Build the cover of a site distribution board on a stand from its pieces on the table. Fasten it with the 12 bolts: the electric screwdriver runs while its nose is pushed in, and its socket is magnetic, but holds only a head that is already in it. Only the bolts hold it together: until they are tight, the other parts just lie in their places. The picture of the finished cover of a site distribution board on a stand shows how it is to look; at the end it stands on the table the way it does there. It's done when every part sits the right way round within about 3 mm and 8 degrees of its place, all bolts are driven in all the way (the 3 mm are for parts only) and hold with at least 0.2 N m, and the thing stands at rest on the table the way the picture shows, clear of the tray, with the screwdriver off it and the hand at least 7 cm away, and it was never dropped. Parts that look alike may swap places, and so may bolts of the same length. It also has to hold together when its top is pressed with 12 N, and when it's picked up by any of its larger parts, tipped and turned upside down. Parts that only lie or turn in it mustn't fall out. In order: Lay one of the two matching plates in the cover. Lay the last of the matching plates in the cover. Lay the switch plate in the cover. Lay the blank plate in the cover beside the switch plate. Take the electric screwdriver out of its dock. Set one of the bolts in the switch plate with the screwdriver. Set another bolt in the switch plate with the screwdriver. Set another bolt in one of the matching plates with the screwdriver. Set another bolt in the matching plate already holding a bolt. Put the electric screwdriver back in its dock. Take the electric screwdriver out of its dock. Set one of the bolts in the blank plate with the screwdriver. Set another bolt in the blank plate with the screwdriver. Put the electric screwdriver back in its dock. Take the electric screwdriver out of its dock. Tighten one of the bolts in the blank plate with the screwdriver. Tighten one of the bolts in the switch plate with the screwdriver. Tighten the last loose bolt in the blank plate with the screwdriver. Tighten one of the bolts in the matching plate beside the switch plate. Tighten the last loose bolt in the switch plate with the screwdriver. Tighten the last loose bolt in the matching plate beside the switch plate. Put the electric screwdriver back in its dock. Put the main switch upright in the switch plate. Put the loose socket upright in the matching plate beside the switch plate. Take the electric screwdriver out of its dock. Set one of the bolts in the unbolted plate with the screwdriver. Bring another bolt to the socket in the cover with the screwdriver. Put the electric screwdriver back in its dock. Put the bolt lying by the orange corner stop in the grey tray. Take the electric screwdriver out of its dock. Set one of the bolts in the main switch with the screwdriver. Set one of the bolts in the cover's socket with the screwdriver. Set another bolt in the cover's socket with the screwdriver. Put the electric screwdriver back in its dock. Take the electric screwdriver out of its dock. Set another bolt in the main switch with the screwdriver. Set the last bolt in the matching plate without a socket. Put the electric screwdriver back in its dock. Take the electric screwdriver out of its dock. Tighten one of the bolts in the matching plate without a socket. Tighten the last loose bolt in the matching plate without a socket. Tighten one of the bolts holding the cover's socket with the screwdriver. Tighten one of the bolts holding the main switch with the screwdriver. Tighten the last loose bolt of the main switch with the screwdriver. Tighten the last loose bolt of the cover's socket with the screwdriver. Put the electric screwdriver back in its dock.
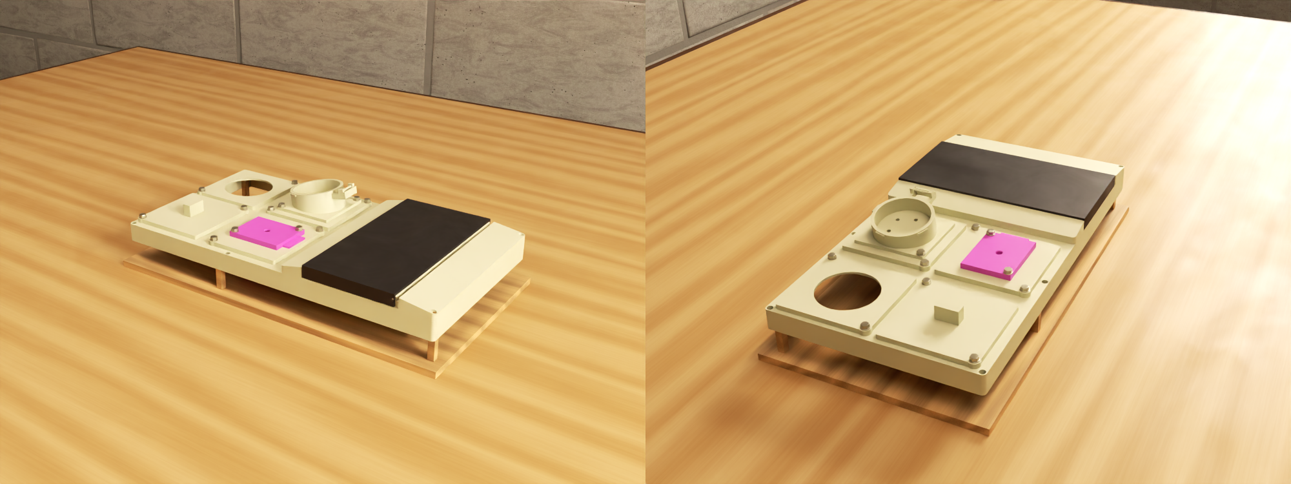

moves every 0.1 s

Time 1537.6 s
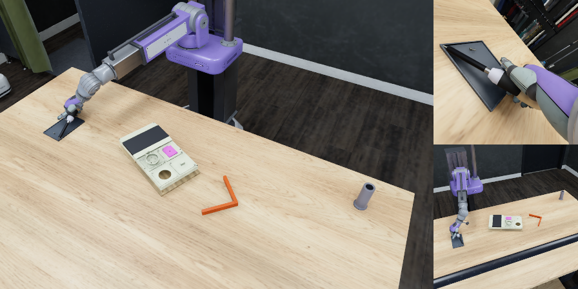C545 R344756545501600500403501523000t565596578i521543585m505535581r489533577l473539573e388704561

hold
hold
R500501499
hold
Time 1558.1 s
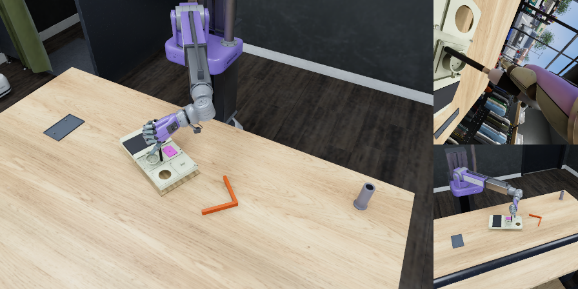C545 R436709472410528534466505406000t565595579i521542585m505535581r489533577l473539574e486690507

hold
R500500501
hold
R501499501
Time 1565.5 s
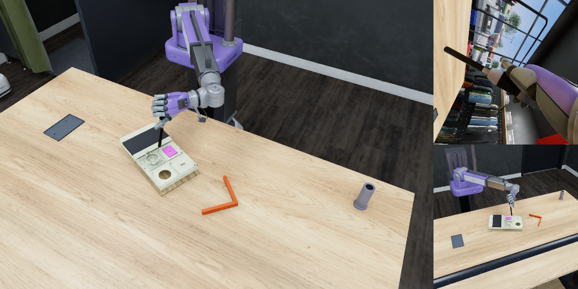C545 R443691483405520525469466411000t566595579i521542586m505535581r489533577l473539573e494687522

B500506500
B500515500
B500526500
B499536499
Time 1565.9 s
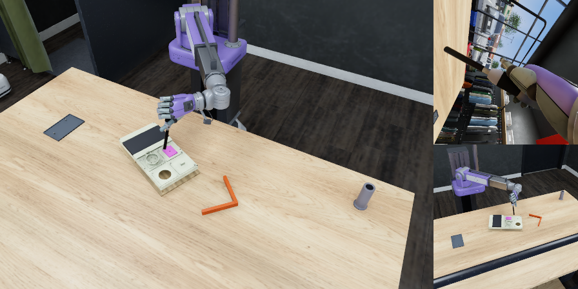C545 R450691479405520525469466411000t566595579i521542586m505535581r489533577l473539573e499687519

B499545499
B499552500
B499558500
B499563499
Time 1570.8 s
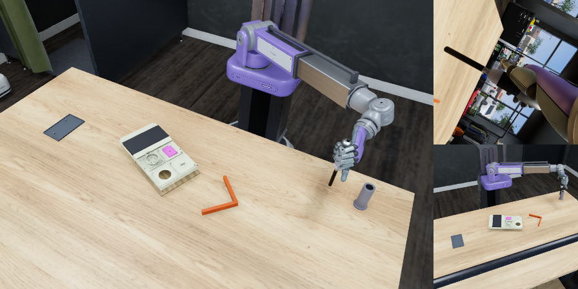C545 R581684418404528492510505401000t566595579i521542586m505535581r489533577l473539573e614668473

R547501504499491499500
R548502506499490499500
R548502507500491499500
R547504508500491500500
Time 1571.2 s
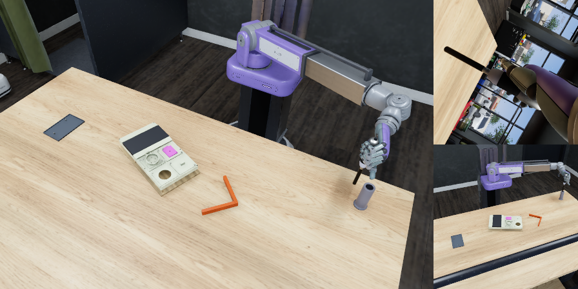C545 R602685420406528479523504403000t566595579i521542586m505535581r489533577l473539573e628669479

R545505507500492500500
R540507508500493499500
R534508507500495499500
R526509506500497499500
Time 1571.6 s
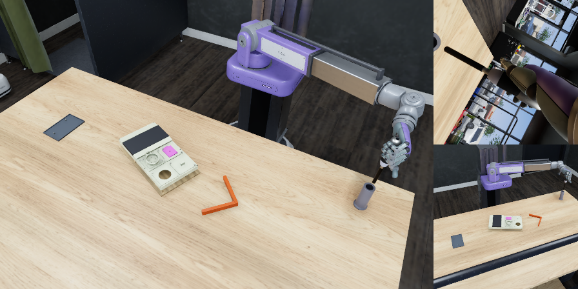C545 R620689422409528470533504406000t566595579i521542586m505535581r489533577l473539573e641673484

R517507504500498499500
R508505502
R502503501
hold
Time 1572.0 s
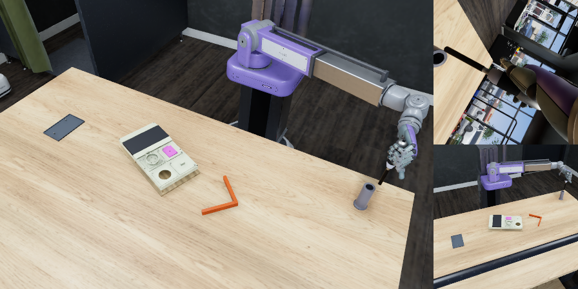C545 R625692423409528468534504406000t566595579i521542586m505535581r489533577l473539573e644675485

hold
hold
R499498501501500500500
hold
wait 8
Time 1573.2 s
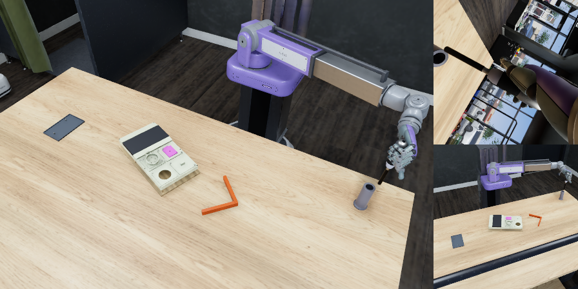C545 R625692423409528468534505406000t566595579i521542586m505535581r489533577l473539573e644675485

R495499500
R488500500500500499500
R483503499
R483508499499500499500
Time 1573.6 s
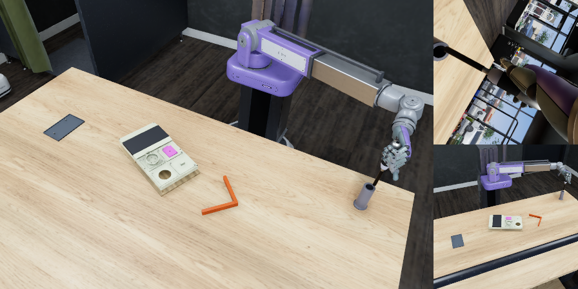C545 R620693423409528468534505406000t566595579i521542586m505535581r489533577l473539573e640676485

R488514500
R493519501
R497523501
R499528501
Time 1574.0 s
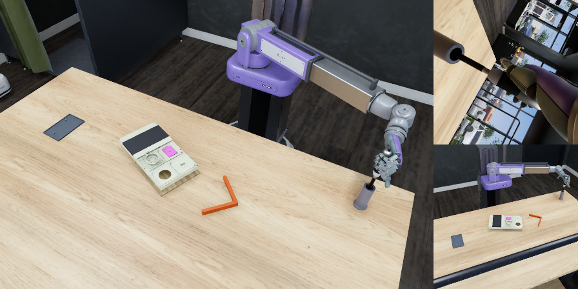C545 R617703423409528468534504406000t566595579i521542586m505535581r489533577l473539573e637683485

R500529501
R500528501
R500522501
R500516500
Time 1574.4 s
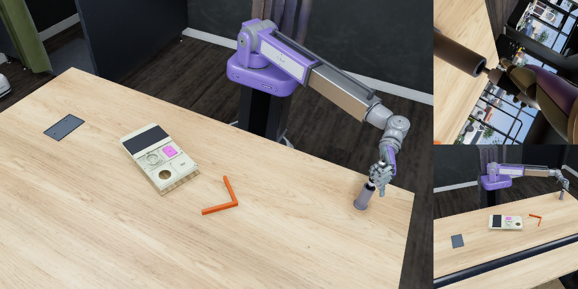C545 R618714423409528468534504406000t566595579i521542586m505535581r489533577l473539573e638694485

R500508500
hold
hold
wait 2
R499500501
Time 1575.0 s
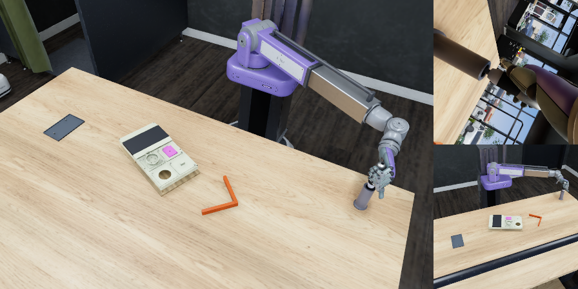C545 R618716422409528468534504406000t566595579i521542586m505535581r489533577l473539573e638696485

R499502502
R499503503
R500503503
R500503502
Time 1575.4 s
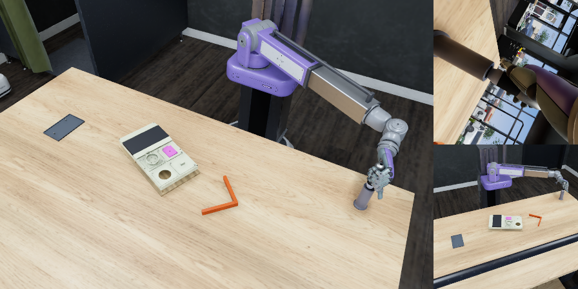C545 R618718423409528468534504406000t566595579i521542586m505535581r489533577l473539573e638697486

R499503501
R499502500
R499502500
R499503501
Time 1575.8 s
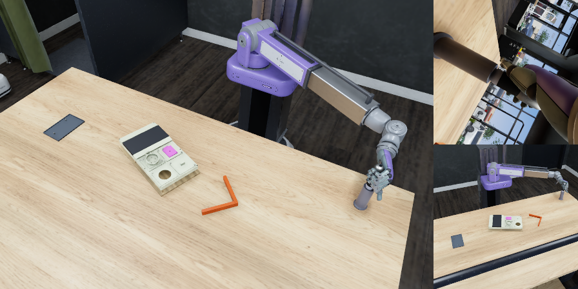C545 R617719423409528468534504406000t566595579i521542586m505535581r489533577l473539573e638699486

R500504501
R500504501
R499498501
hold
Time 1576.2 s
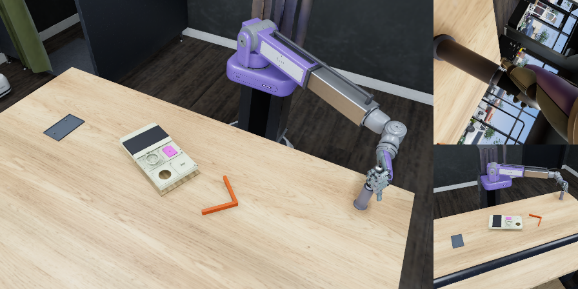C545 R618720423410529468534504406000t565595579i521542585m505535581r489533577l473539573e638699486

hold
hold
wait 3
R499499501i500501500m500502501r500502502l500502502
Ri501514512m500519522r500518522l499510512
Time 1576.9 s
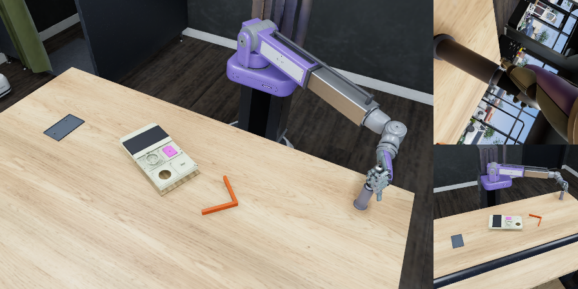C545 R618720423409528468534504406000t565595579i521543586m505535582r489534578l473540574e638700486

Ri502535522m500544533r498538531l496527521
Ri502535519m500547528r498548527l495532518
Ri501530511
Rm499516503l498512502
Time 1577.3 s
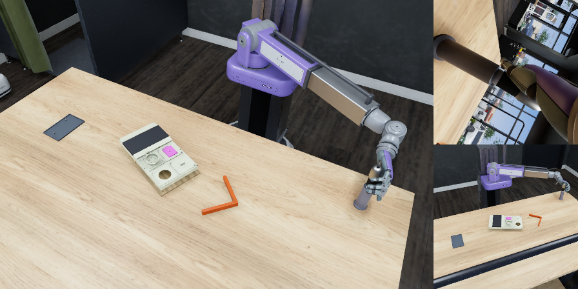C545 R618720423410529468534504406000t565595579i523580609m505583616r487580611l468571596e638699486

Ri500508501m500510500r499506500l499505500
hold
Rt499500501m500504500
Ri500501500r500501500
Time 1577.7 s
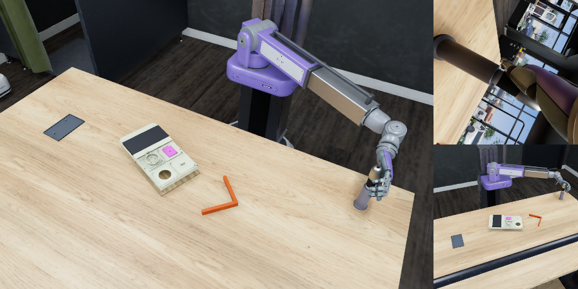C545 R618720423410529468534504406000t564595580i523588610m505593616r486587611l467576596e638699486

hold
hold
R499499500t500501500
R500499500
R503499502
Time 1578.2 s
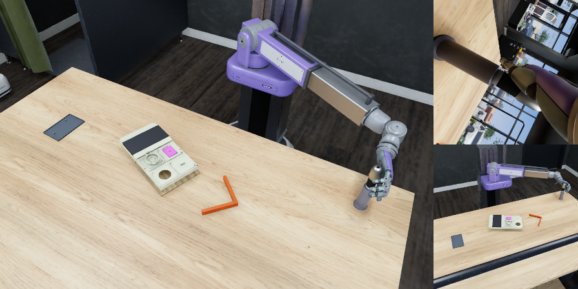C545 R618720423410529468534504406000t565596580i523589610m505593616r486587611l467576596e638699486

R507499504501500500500t501500500
R512500505502500501500t499500500
R513500506504500501500
R510501507506499500500
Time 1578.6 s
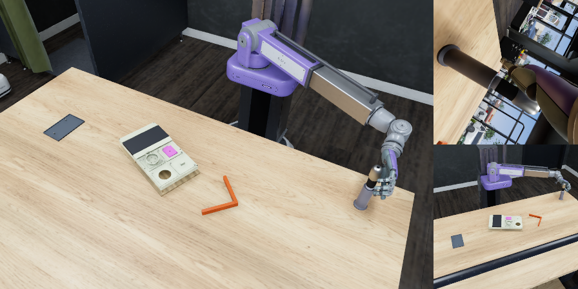C545 R623721425409529469534508406000t564596580i523589610m505593616r486587611l467576596e642699486

R506501506506499500500t501500500
R503500504505500500500
R501499502504500500500
hold
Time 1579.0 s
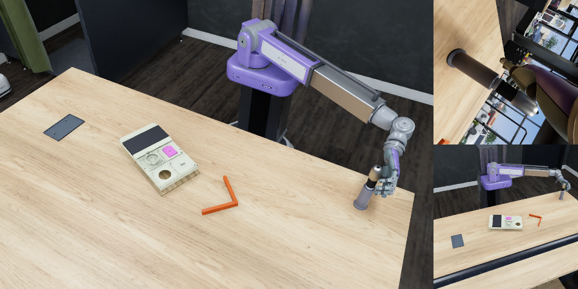C545 R624721427409531471535515408000t565596580i523589610m505593616r486587611l467576596e643697487

Rt501499500
hold
Rt499500500
R499499501t499500500
R497499502
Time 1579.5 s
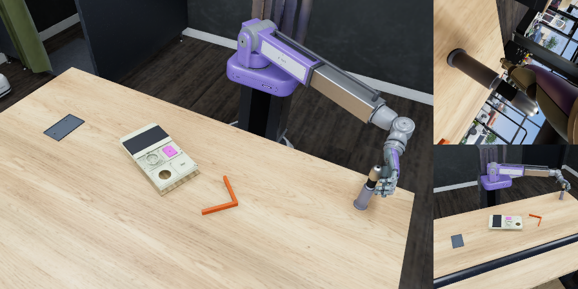C545 R624721427410531471535515407000t564596580i523589610m505593616r486587611l467576596e643697487

R495499503
R493499504
R493499504
R494498503
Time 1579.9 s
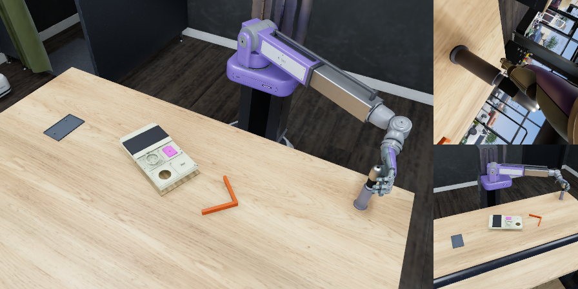C545 R622721428410531471535515408000t564596580i523589610m505593616r486587611l467576596e641697488

R496498502
R498499502
hold
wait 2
R499499500
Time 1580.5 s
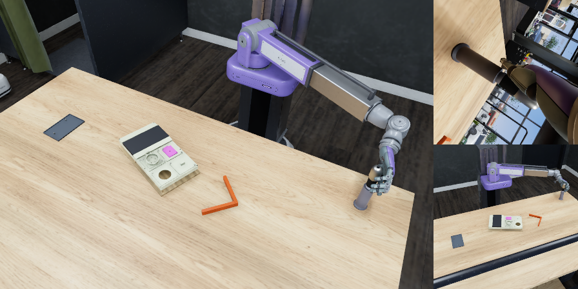C545 R621721429410531471535515407000t564596580i523589610m505593616r486587611l467576596e640697489

R497499500
R495499499
R495499498
R496499498
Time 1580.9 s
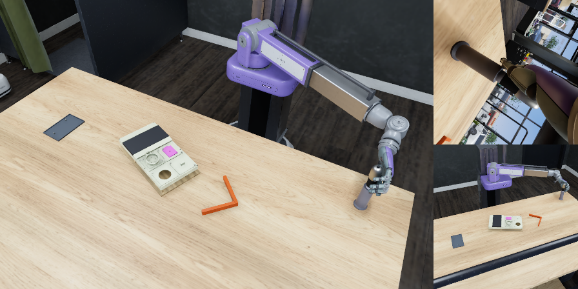C545 R620721428410531471535515408000t565596580i523589610m505593616r486587611l467576596e639697488

R495499498
R500499501
hold
hold
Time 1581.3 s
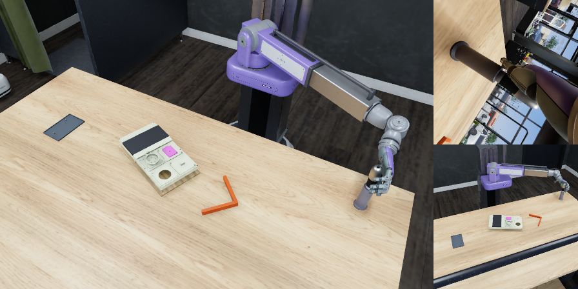C545 R620721428410531471535515408000t564596580i523589610m505593616r486587611l467576596e639696488

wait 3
Ri500493499m500493499r501493499l501494500
Ri499485497m500483497r501484497l502487498
Ri499485497m500483497r501484496l502487497
Ri499485496m500484495r501485495l502488496
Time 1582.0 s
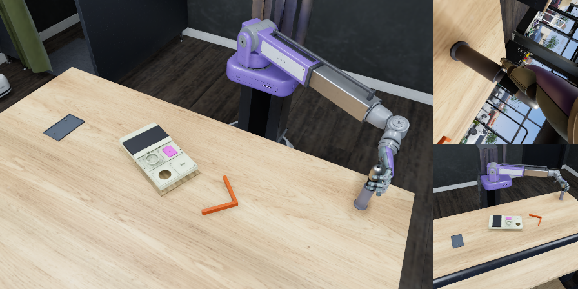C545 R620721428410531471535515407000t564596580i522575607m505578614r487573608l469565594e639696488

Ri500486494m500485493r501486494l502489495
Ri500487493m500486492r501486493l502489494
Ri500496497m500487491r500488492l501490493
R498499500i500503502m500488490r500489491l501491492
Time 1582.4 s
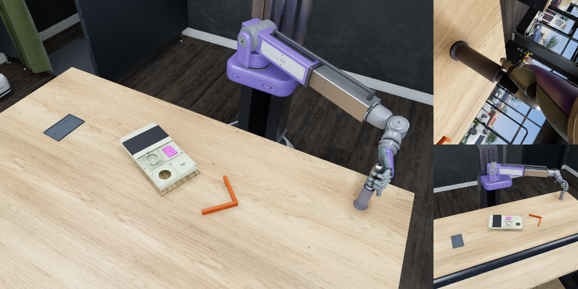C545 R620721428410531471535515407000t564596580i522563602m505560604r488556600l471551587e639696488

Rm500487489r501488489l501491491
Rm501486488r501488488l500499499
R498499501m500487486r501488487l500502502
R497499501i500498499m500501500r500499499l500500499
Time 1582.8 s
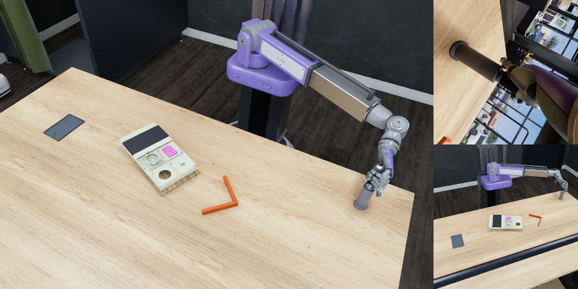C545 R620721427410532471535515408000t564596579i522566604m505544592r489542587l472547583e639696488

Rm500500499r499500500l500500499
Ri500496498m500500499r500500499l500499499
Ri500496497m500499498r500499498l500499499
Ri499495497m500498497r500499497
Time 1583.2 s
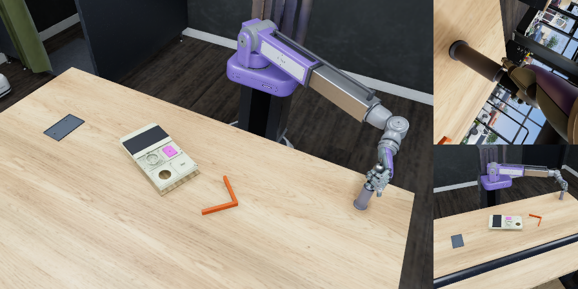C545 R619721427410532471535515407000t563598578i522562602m505545592r489542587l472546582e639696487

Ri499495496m500498496r500499497
Ri500495496r500498497l500499498
R498498502m500498496r500498497
R498496502i500496497m500498496r500498497
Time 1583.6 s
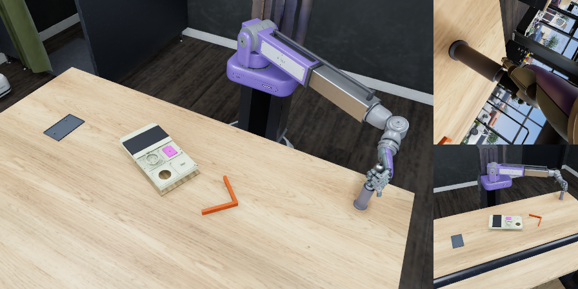C545 R619721427410532471535515407000t563598578i522557598m505544590r489541586l472545580e639696487

R499492502m500498496r500498497l500499498
R499488501i500497497m500498496r500498496
R500481501t499500500i500497497m500498496
R500475501i500497497m500498496r500498496l500499498
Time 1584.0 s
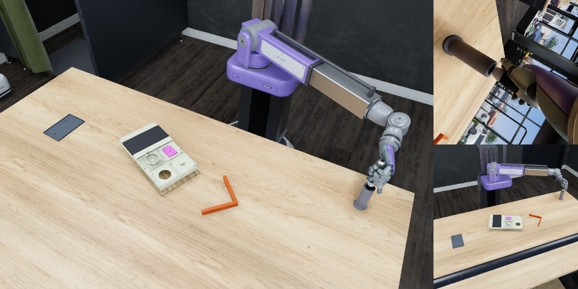C545 R619715427409531471535515407000t563596579i522554596m505543587r489539583l472544578e639693488

R500469501t501500500i500497497m500498496
R500466501i500497497m500498496
R500464501t501499501i500497497m500498496r500499496l500499498
R500463501i499497497m500498496
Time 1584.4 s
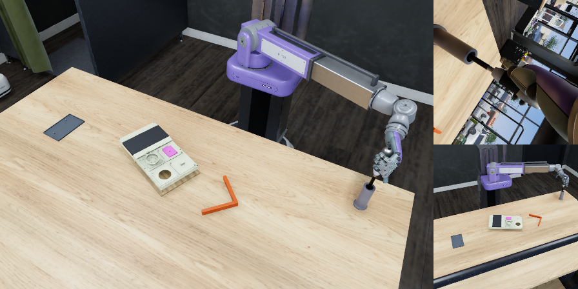C545 R619701428410531471535515408000t565596579i523552594m505541586r489538581l472543576e639681488

R499466501i499497497m500498496r500499496
R499471501m500498495l500499498
R499479501i499497496r500499496
R500486500i500497496
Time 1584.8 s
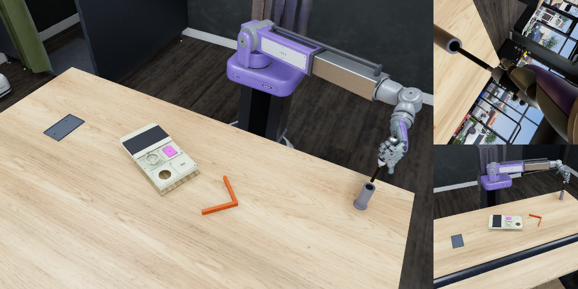C545 R619691428410531471535515408000t565596579i522550591m505540585r489537580l472542575e639671488

R500492501
Ri500497496r500499496
R499498501
R499499500500500499500
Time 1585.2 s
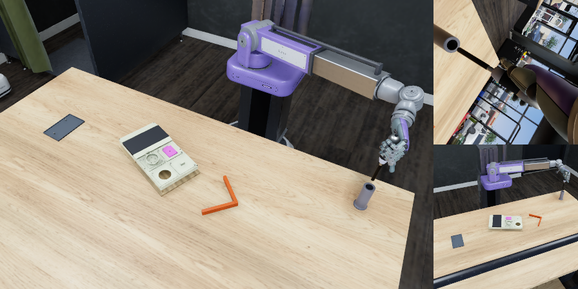C545 R619690428409531471535515408000t565596579i522548590m505539585r489537580l472542575e639670488

hold
Ri500498496r500499496
hold
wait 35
B500497500
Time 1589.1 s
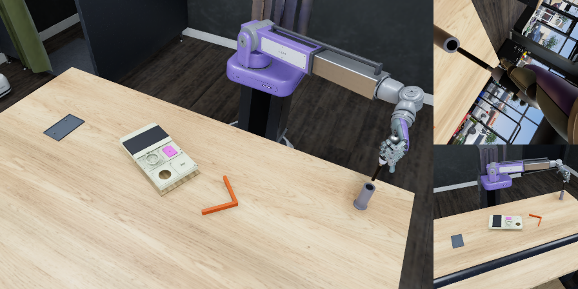C545 R619690427410531471535515408000t565596579i522548590m505539585r489537580l472542575e639670488

B500489500
B500478500
B501468500
B501458500
